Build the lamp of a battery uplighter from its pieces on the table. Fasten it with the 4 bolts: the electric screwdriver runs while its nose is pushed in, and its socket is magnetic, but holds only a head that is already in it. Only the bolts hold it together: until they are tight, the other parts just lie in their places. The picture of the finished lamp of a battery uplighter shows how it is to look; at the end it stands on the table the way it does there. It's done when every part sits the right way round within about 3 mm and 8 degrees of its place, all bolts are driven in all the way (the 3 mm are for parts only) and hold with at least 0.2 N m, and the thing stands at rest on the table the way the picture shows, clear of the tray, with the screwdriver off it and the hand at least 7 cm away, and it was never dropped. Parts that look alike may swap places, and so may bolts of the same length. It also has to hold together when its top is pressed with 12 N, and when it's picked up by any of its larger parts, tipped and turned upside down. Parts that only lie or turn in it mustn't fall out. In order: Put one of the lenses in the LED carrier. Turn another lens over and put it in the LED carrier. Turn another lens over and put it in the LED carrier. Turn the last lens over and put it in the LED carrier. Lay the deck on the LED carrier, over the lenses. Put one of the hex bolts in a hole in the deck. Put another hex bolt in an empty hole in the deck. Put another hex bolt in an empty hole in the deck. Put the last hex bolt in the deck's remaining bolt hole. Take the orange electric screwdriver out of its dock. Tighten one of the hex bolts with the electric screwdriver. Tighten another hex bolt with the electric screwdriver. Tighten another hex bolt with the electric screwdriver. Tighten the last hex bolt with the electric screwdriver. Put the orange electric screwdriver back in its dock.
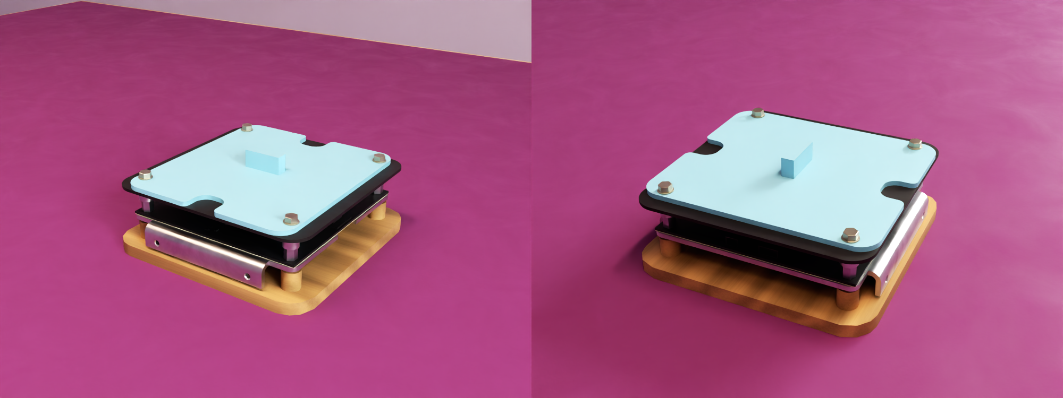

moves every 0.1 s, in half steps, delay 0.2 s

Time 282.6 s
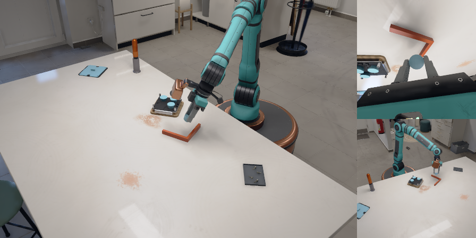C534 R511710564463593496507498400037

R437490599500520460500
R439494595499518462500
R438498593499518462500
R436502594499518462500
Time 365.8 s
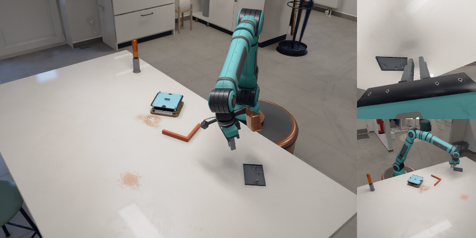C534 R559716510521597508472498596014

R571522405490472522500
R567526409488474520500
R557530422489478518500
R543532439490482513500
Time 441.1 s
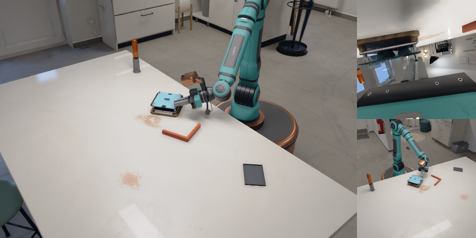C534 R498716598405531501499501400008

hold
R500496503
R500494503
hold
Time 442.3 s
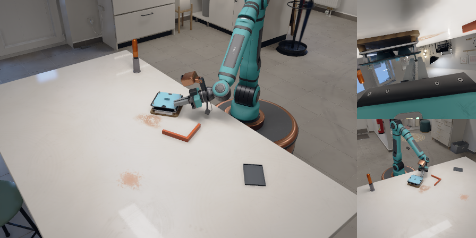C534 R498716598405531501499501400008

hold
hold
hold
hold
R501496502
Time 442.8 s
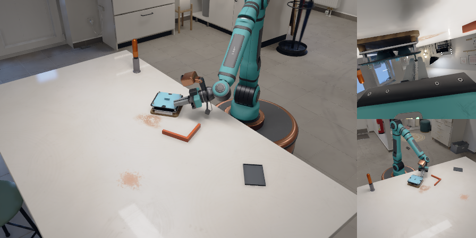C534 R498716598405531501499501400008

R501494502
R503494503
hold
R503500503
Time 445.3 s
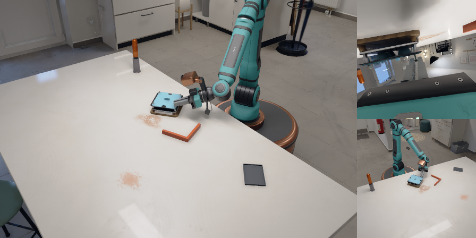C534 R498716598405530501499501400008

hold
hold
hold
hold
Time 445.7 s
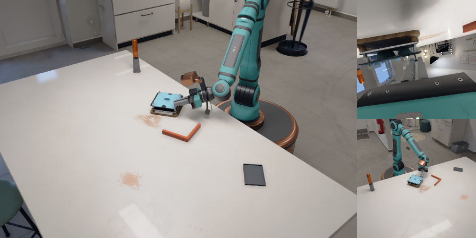C534 R498716598405531501499501400008

R501496502
R501494502
hold
R500496500
R500500500
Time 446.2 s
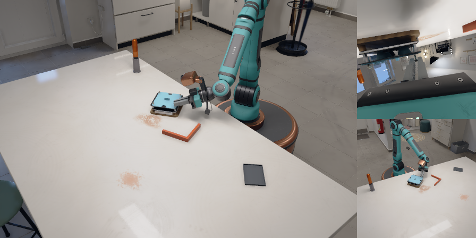C534 R498716598405531501499501400008

R500502500
R501504502
R501504502
R501498502
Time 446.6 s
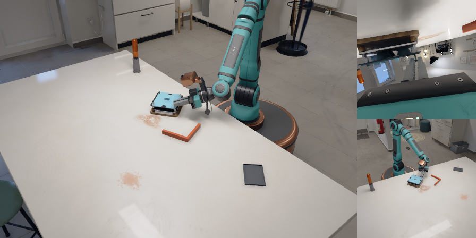C534 R498716598405531501499501400008

hold
hold
hold
hold
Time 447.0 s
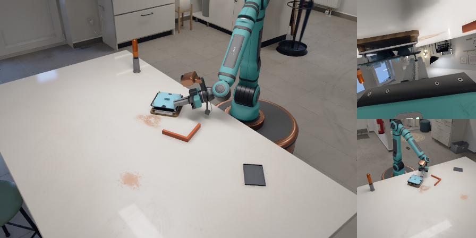C534 R498716598405531501499501400008

hold
hold
R501496502
R501494502
hold
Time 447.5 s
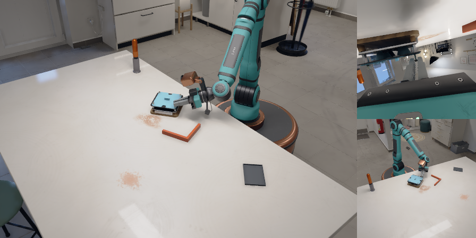C534 R498716598405531501499501400008

R504496502
R504500502
R504502502
R501504502
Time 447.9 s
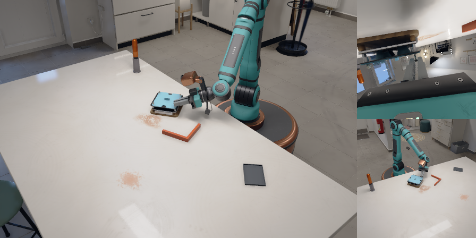C534 R498716598405531501499501400008

R501504502
R501498502
hold
hold
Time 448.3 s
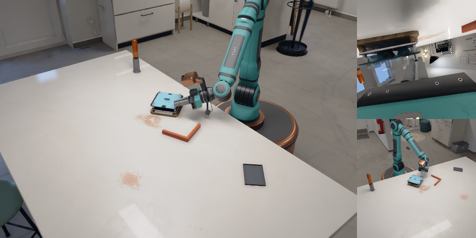C534 R498716598405530501499501400008

hold
hold
hold
hold
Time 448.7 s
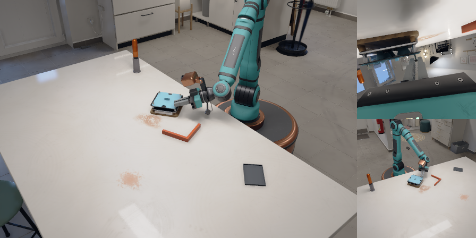C534 R498716598405531501499501400008

R501496502
R501494504
hold
R501496507
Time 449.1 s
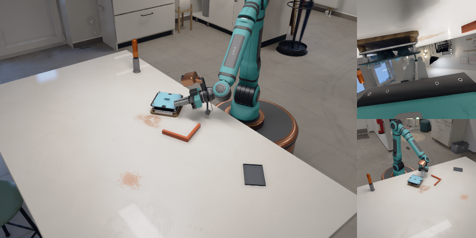C534 R498716598405531501499501400008

R501500507
R501504504
R500504503
R501506502
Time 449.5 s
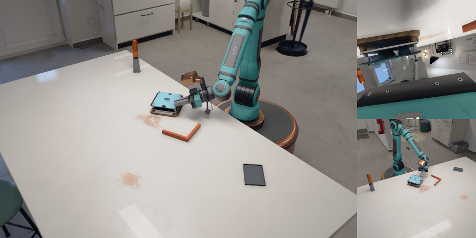C534 R498716598405531501499501400008

R501498502
hold
hold
hold
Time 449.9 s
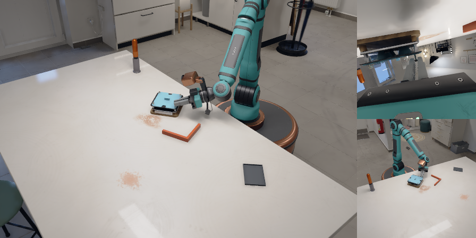C534 R498716598405531501499501400008

hold
hold
hold
hold
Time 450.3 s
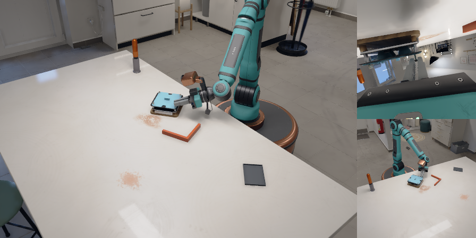C534 R498716598405531501499501400008

hold
hold
hold
hold
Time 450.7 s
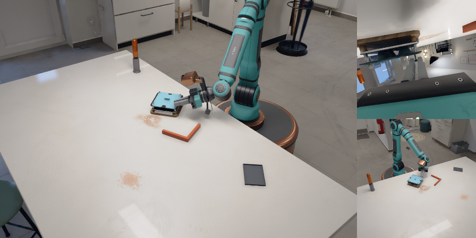C534 R498716598405531501499501400008

hold
hold
hold
hold
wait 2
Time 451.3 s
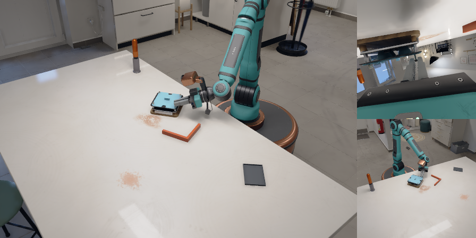C534 R498716598405531501499501400008

hold
hold
hold
hold
hold
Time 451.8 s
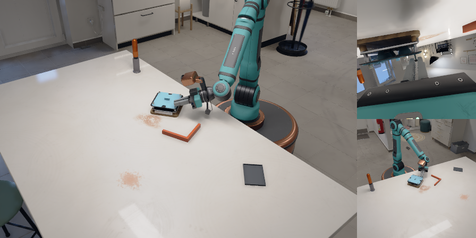C534 R498716598405531501499501400008

hold
hold
hold
hold
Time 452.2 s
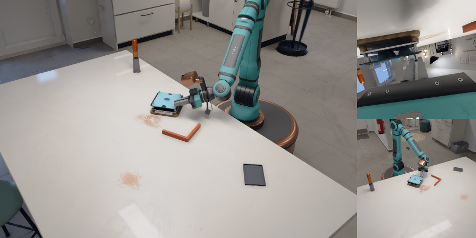C534 R498716598405531501499501400008

hold
hold
hold
hold
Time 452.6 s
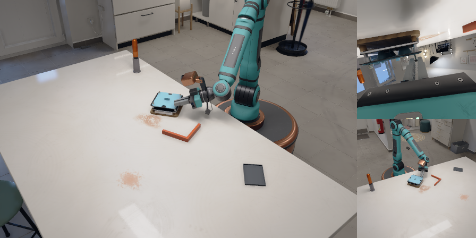C534 R498716598405531501499501400008

hold
hold
hold
hold
hold
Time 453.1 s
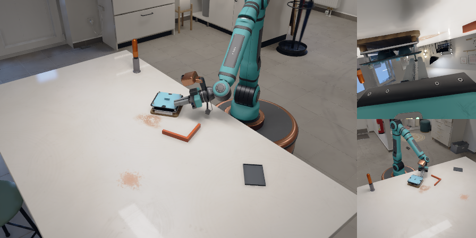C534 R498716598405531501499501400008

hold
hold
hold
hold
hold
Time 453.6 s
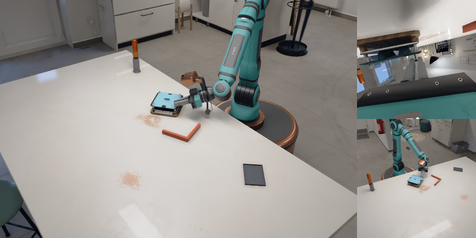C534 R498716598405531501499501400008

hold
hold
hold
hold
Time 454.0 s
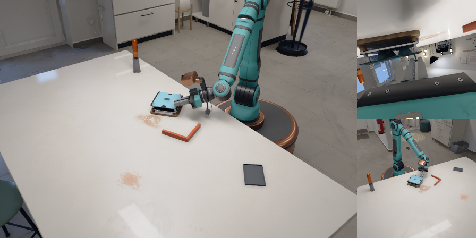C534 R498716598405531501499501400008

hold
hold
hold
hold
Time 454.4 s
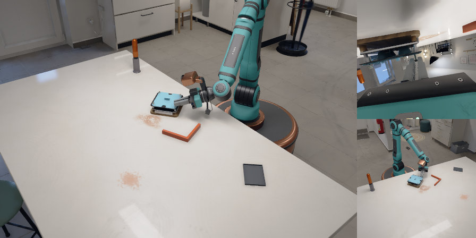C534 R498716598405531501499501400008

hold
hold
hold
hold
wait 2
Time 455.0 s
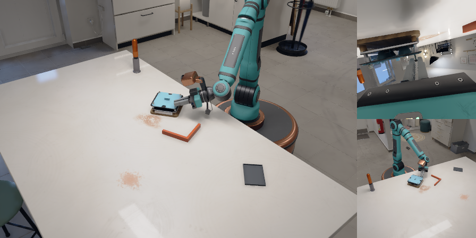C534 R498716598405531501499501400008

hold
hold
hold
hold
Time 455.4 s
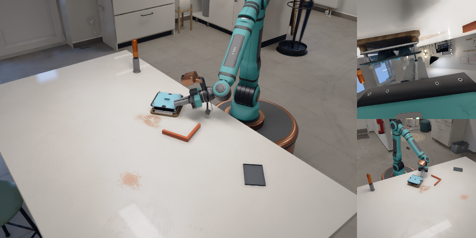C534 R498716598405531501499501400008

hold
hold
hold
hold
hold
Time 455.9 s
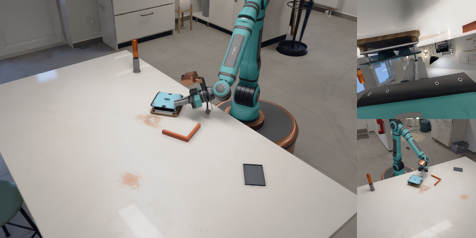C534 R498716598405531501499501400008

hold
hold
hold
hold
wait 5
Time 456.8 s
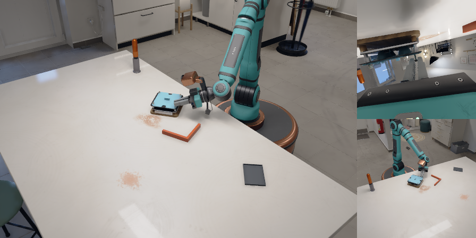C534 R498716598405531501499501400008

hold
hold
hold
hold
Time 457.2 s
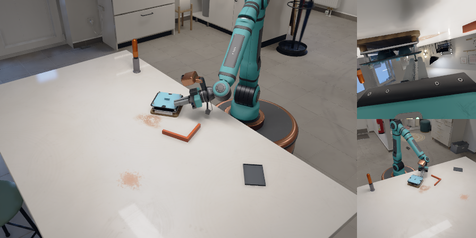C534 R498716598405531501499501400008

hold
hold
hold
hold
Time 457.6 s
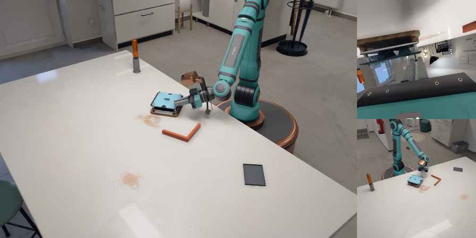C534 R498716598405531501499501400008

hold
hold
hold
hold
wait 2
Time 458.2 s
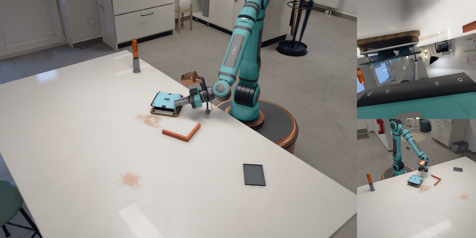C534 R498716598405531501499501400008

hold
hold
hold
hold
hold
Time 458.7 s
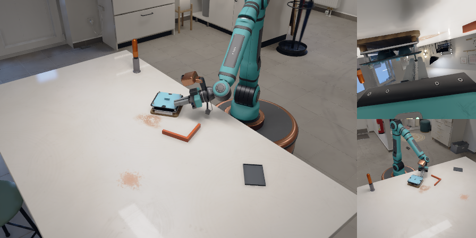C534 R498716598405531501499501400008

hold
hold
hold
hold
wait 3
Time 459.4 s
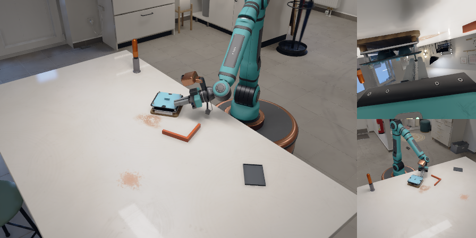C534 R498716598405531501499501400008

hold
hold
hold
hold
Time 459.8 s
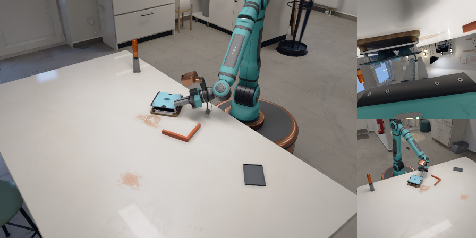C534 R498716598405531501499501400008

hold
hold
hold
hold
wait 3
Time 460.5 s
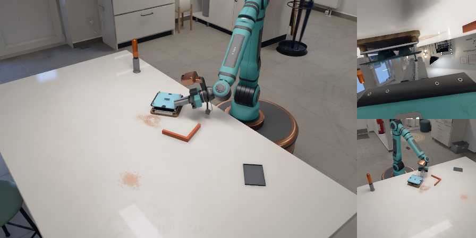C534 R498716598405531501499501400008

hold
R500496503
R500494503
R500494500
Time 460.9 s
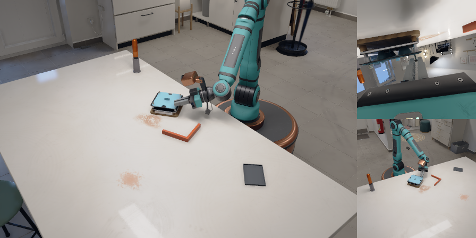C534 R498716598405531501499501400008

R502494496
R500496494
R500498497
R500500500
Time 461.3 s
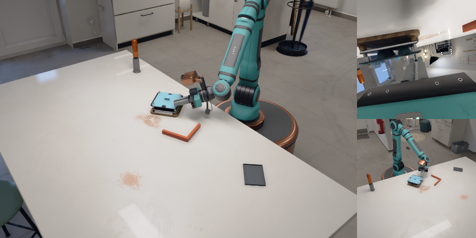C534 R498715598405531501499501400008

R501502502
R501504502
R501504502
R503504503
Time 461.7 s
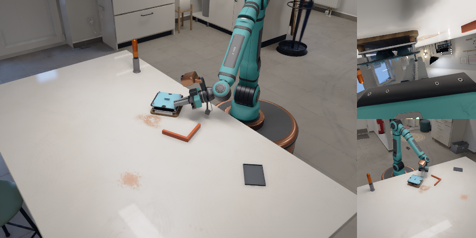C534 R498716597405531501499501400008

R503504503
hold
hold
hold
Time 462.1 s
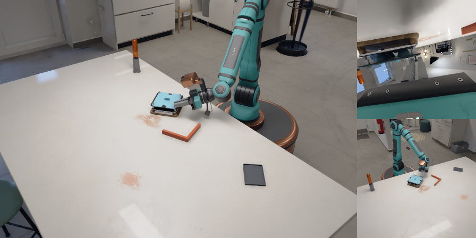C534 R498717597405531501499501400008

hold
hold
hold
hold
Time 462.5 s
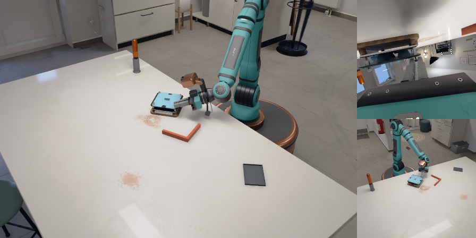C534 R498717597405531501499501400008

hold
hold
hold
hold
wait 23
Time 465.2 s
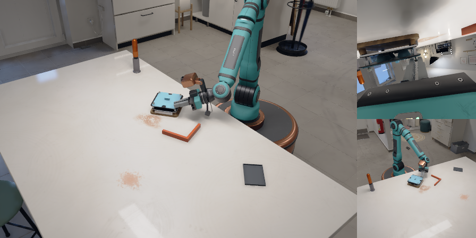C534 R498717597405531501499501400008

hold
hold
hold
hold
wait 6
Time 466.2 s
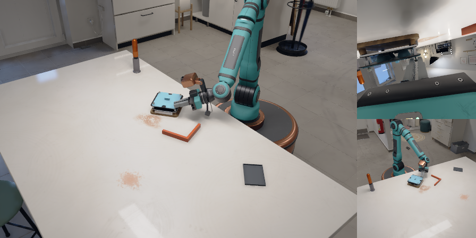C534 R498717597405531501499501400008

R500498503500500500515
R500498503500500500508
hold
hold
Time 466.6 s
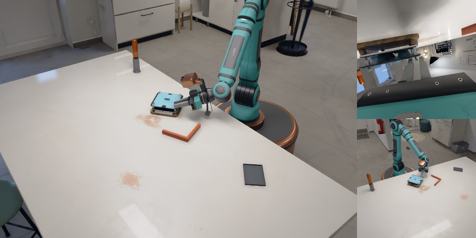C534 R498718597405531501499501400023

hold
R501494502
R501488502
R501476504
R501462507
